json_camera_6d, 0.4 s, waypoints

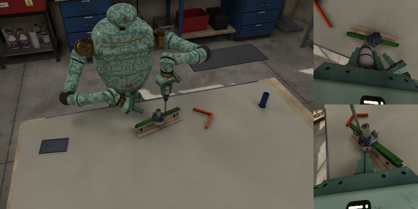R -93 39 1552, 83 42 37, 0 66 -75, 2. L 53 -67 1469, -1 74 67, -86 33 -38, 36. Base. Camera 1159, 0 -75 -66
{"right": {"position": [-0.093, 0.039, 1.552], "rotation": [0.561, -0.619, -0.550, -0.003, 0.663, -0.749], "gripper": 0.002}, "left": {"position": [0.053, -0.067, 1.469], "rotation": [0.507, 0.578, -0.639, -0.862, 0.335, -0.381], "gripper": 0.036}, "base": [0.000, 0.000, 0.000]}

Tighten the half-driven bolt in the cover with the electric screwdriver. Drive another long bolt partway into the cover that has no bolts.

{"right": {"position": [-0.093, 0.039, 1.552], "rotation": [0.561, -0.619, -0.550, -0.003, 0.662, -0.749], "gripper": 0.000}, "left": {"position": [0.055, -0.064, 1.471], "rotation": [0.507, 0.578, -0.639, -0.862, 0.335, -0.381], "gripper": 0.026}, "base": [0.000, 0.000, 0.000]}
